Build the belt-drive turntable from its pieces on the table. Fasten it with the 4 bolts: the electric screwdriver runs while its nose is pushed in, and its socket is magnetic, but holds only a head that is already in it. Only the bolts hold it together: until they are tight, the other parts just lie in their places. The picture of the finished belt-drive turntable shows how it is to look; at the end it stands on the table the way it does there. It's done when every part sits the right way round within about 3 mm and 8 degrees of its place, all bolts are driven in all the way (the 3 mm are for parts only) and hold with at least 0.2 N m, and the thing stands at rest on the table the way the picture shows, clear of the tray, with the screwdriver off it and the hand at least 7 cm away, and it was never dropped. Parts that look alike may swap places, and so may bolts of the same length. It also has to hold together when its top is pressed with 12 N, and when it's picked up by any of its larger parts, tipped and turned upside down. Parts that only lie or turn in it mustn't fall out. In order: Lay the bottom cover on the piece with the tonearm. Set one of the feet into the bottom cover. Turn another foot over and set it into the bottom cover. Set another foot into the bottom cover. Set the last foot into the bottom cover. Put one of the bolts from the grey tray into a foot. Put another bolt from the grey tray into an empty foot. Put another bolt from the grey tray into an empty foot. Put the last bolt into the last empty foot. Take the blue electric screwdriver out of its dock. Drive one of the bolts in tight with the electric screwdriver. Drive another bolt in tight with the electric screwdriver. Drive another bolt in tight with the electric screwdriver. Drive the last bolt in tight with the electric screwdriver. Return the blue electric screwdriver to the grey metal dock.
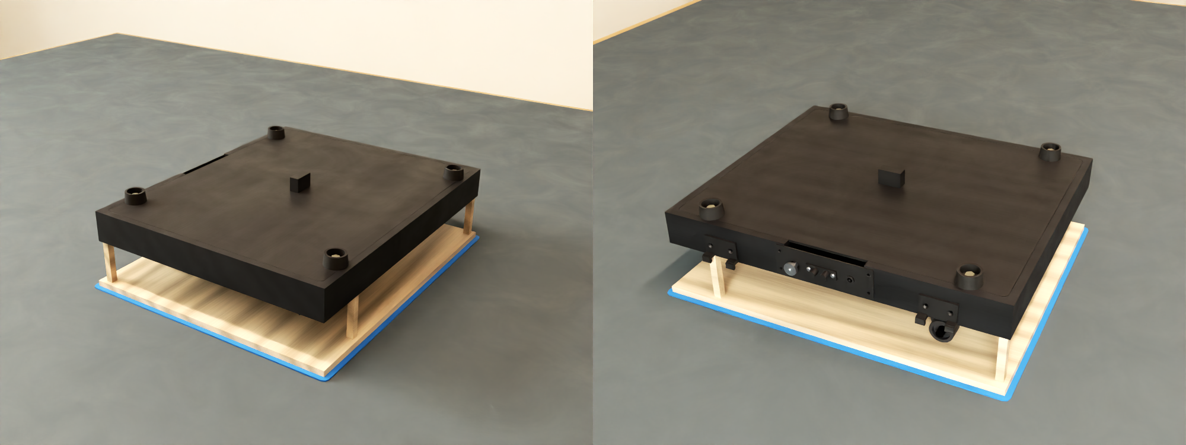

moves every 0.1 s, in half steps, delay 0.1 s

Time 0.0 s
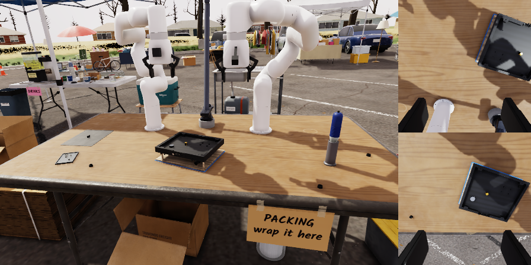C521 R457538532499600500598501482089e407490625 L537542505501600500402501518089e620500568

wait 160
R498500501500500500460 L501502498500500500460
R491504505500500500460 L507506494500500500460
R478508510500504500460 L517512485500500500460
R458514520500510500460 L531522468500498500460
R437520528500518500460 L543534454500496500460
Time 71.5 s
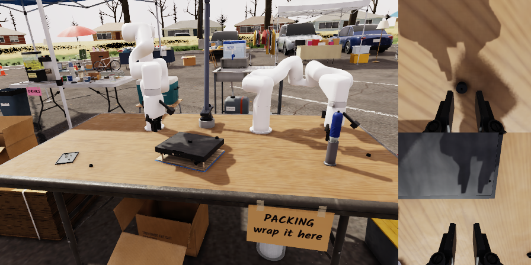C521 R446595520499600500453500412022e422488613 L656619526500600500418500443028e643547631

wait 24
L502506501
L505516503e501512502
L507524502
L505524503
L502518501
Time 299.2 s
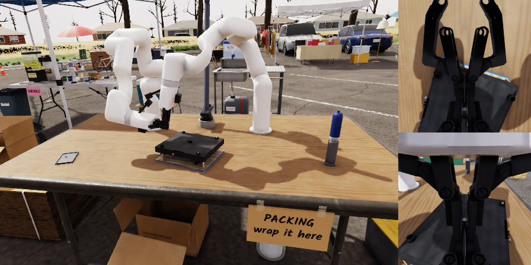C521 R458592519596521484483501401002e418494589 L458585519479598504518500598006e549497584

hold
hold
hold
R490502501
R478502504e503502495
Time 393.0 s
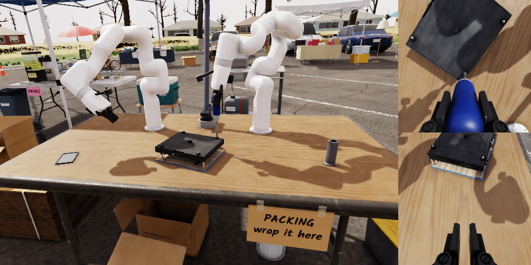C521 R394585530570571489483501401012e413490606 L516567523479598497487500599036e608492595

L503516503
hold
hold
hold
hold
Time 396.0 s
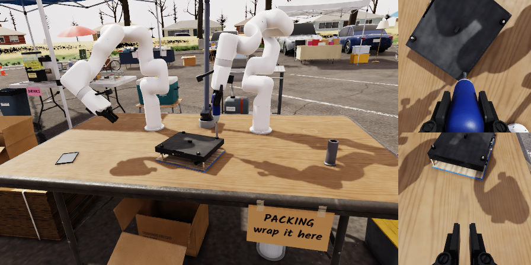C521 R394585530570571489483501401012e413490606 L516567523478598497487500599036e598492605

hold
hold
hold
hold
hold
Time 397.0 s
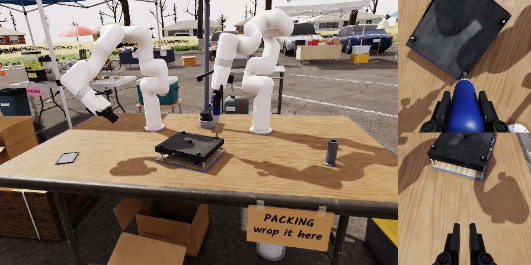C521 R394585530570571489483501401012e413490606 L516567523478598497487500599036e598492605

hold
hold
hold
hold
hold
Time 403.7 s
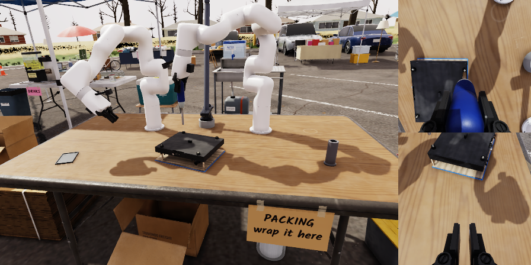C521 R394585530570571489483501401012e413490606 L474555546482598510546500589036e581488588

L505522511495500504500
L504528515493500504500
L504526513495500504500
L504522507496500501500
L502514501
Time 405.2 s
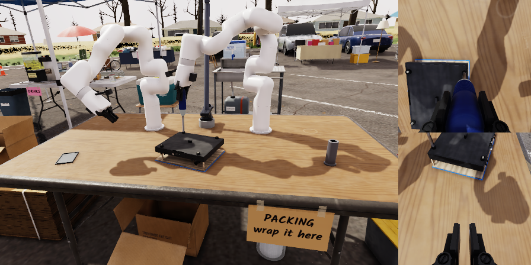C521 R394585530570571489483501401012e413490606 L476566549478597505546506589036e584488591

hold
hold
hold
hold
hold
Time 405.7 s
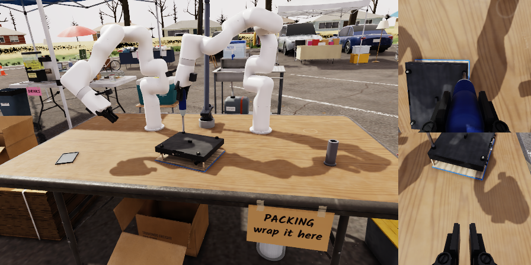C521 R394585530570571489483501401012e413490606 L476566549478597505546506589036e584488591

hold
hold
hold
hold
hold
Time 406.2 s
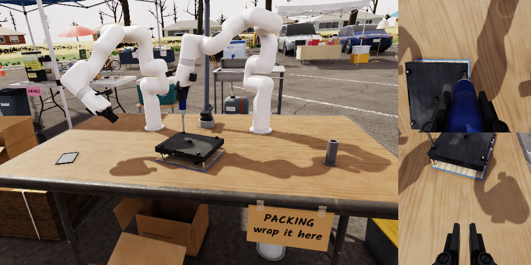C521 R394585530570571489483501401012e413490606 L476566549478597505546506589036e584488591

hold
hold
hold
hold
hold
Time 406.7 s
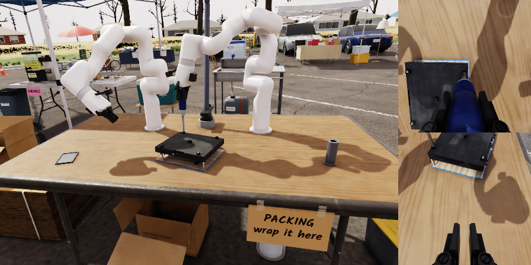C521 R394585530570571489483501401012e413490606 L476566549478597505546506589036e584488591

hold
hold
hold
hold
hold
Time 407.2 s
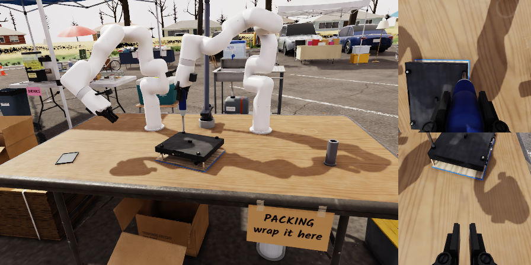C521 R394585530570571489483501401012e413490606 L476566549478597505546506589036e584488591

hold
hold
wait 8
L502512501
L502514501
L502514499503500497500
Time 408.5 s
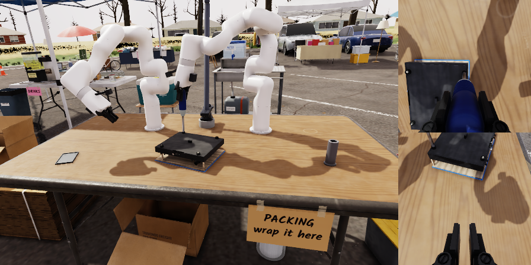C521 R394585530570571489483501401012e413490606 L476567548478597505546506589036e584488591

L502514499
L501514498505500496500
L501514496
L501514496505500496500
L501514496505500496500
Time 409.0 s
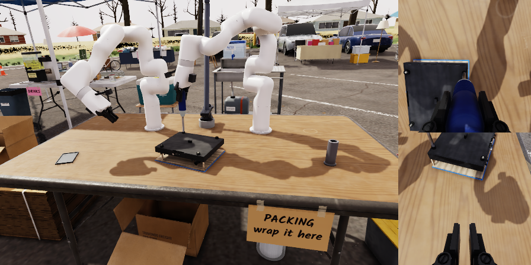C521 R394585530570571489483501401012e413490606 L475567547479598507546503589036e582488590

L501514496505502496500
L501514496
L501514496503500497500
hold
hold
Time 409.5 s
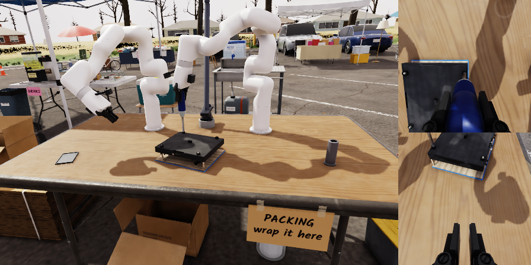C521 R394585530570571489483501401012e413490606 L475567546481598510547500588036e580488588

L504514499
L504514499501500498500
L502516501
hold
L505514503
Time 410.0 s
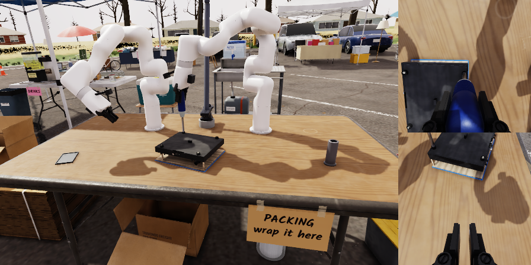C521 R394585530570571489483501401012e413490606 L474567546481598510546500589035e580488587

hold
L504516501
hold
hold
hold
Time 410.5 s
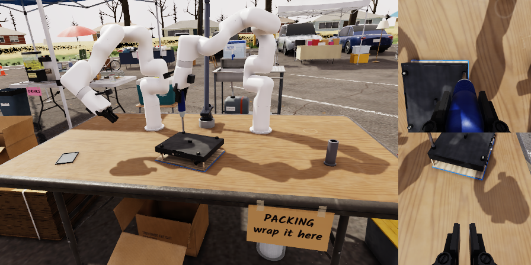C521 R394585530570571489483501401012e413490606 L474567546481598510546500589035e580488587

hold
L505514503
hold
hold
hold
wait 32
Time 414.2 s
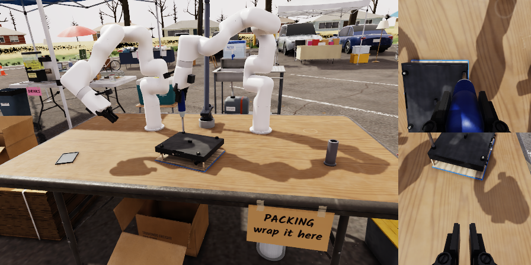C521 R394585530570571489483501401012e413490606 L474567546481598510547500589035e580488588

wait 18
L504510501
L504500499
L501484498
L497466497
L492444492
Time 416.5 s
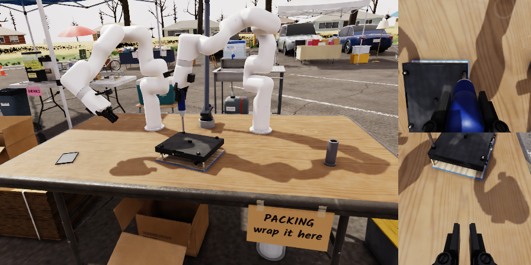C521 R394585530570571489483501401012e413490606 L475564546481598511547499589035e580488588

L485434485
L482452472
L471464448
L466476431
L462486424
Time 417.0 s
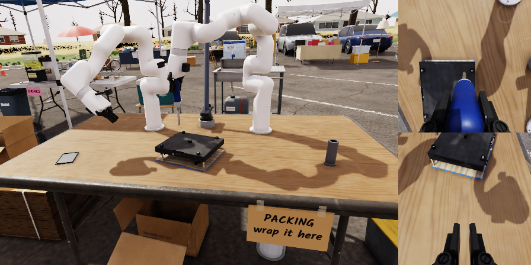C521 R394585530570571489483501401012e413490606 L468553535482598511546499589035e573490581

L460494424
L459500422e453524438
L464502423
L463506427
L464508433
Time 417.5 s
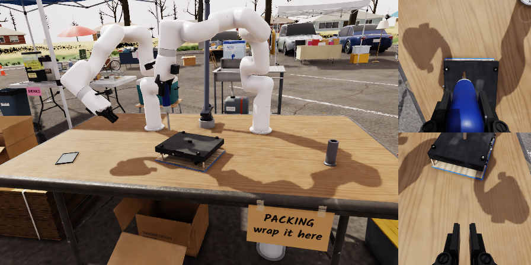C521 R394585530570571489483501401012e413490606 L458553515482598511547499588035e559497565

L470510440
L477504457
L484504473
L492502488
hold
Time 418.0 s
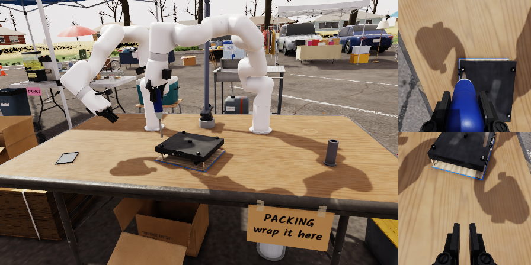C521 R394585530570571489483501401012e413490606 L453556505482598511547499588035e552503557

hold
hold
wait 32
L496502501
L492508502499500498500
L490516507496500495500
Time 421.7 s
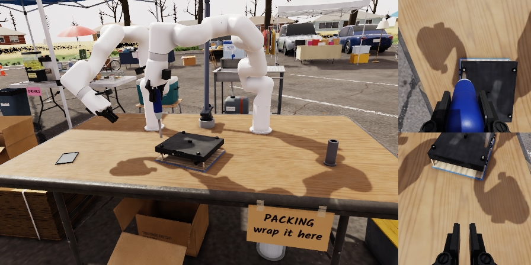C521 R394585530570571489483501401012e413490606 L452556505482598511547499589035e552504557

L486520510494500493500
L488520510494500493500
L493522504
L496516501
L500512500
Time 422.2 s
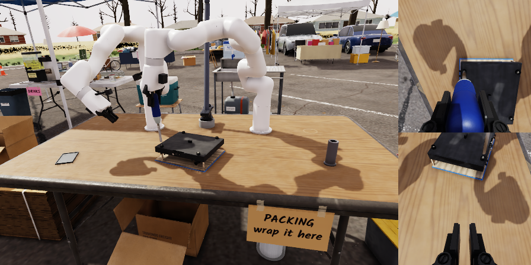C521 R394585530570571489483501401012e413490606 L449562506487599507546500589035e549505557

L501510502
L502506499
L502506499
L502508499
L502508501
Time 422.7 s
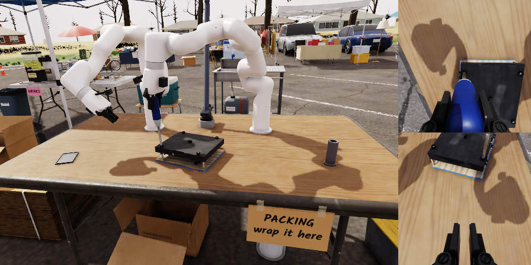C521 R394585530570571489483501401012e413490606 L449565507487599507546500589035e549505557

L502512501
L505512503
L503516503501500498500
hold
hold
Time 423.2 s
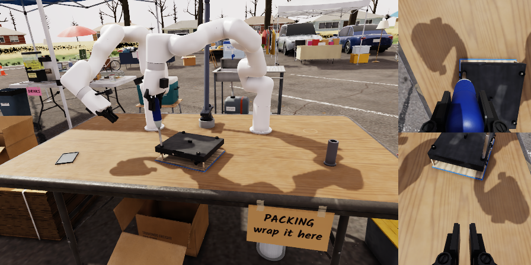C521 R394585530570571489483501401012e413490606 L450566507487599506546501589035e550504558

L502512501
hold
hold
hold
hold
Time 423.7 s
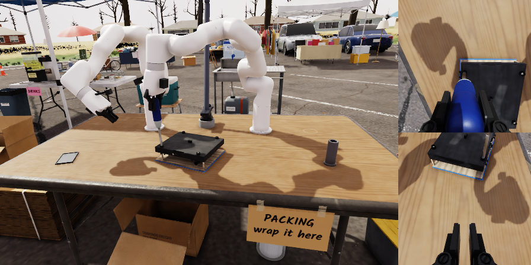C521 R394585530570571489483501401012e413490606 L450566507487599506546501589035e550504558

hold
hold
hold
hold
hold
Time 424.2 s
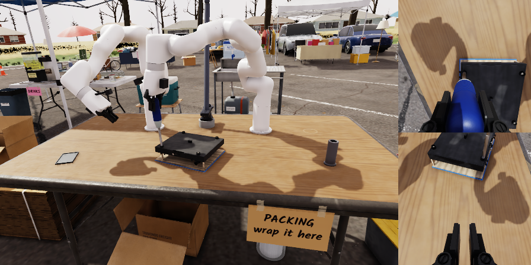C521 R394585530570571489483501401012e413490606 L450566507487599506546501589035e550504558

hold
hold
hold
hold
hold
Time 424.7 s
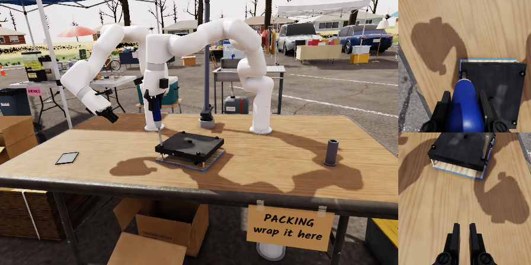C521 R394585530570571489483501401012e413490606 L450566507487599506546501589035e550504558

hold
hold
hold
hold
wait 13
L501512502
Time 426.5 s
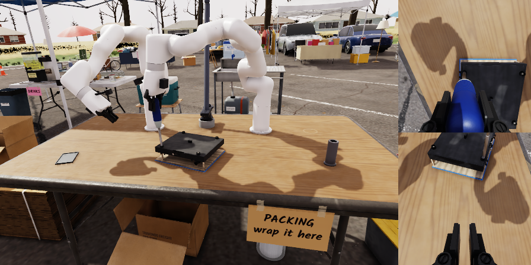C521 R394585530570571489483501401012e413490606 L450566507487599506546501589035e550504558

L501514502
L502516501
L504514501502500501500
L506514498504500501500
L506514498504500501500
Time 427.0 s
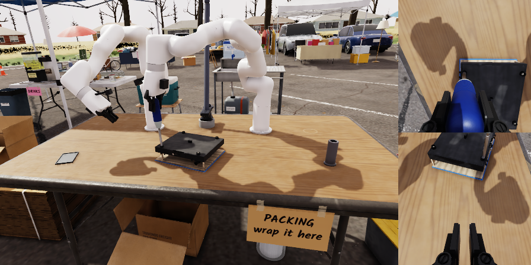C521 R394585530570571489483501401012e413490606 L450566506486599507546501589035e551504558

L508516500505500503500
L508516500
L508516498504500501500
L508516498504502501500
L510516497505500503500
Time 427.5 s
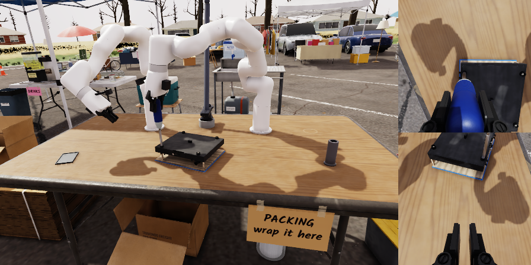C521 R394585530570571489483501401012e413490606 L452567505483598509546500589035e553503558

L508516500
hold
L502516501
hold
L502518501
